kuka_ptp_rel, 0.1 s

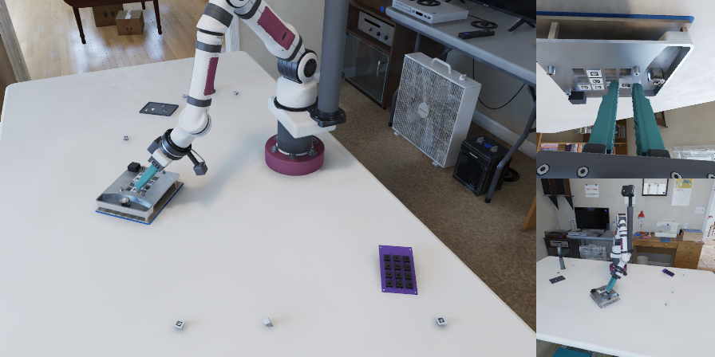R joints -23 38 123 -109 38 150, 431 39 66, 53 -36 -76, 65 75 10, 16. Camera 478 984 721, -30 -75 -59, -93 38 0

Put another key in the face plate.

PTP_REL {A1 0.71, A2 0.44, A3 -0.30, A4 -0.25, A5 -1.24, A6 0.55}
GRIP(9.2)
